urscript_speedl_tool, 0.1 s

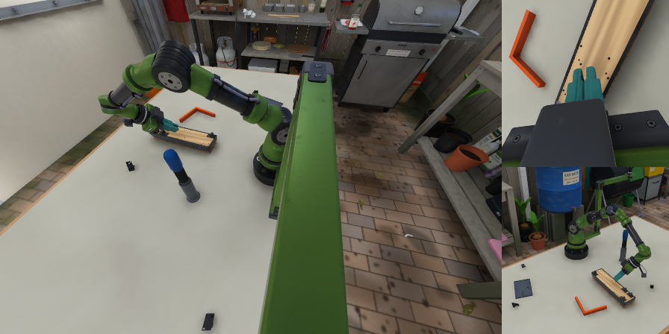R -324 452 569, 47 77 44, 27 35 -90, 5. Camera 540, 0 78 62, 100 0 0

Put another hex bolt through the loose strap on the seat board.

speedl(in_tool([-0.079, -0.071, -0.015, -0.49, -0.68, 0.88]), a=5)
rq_move(255)
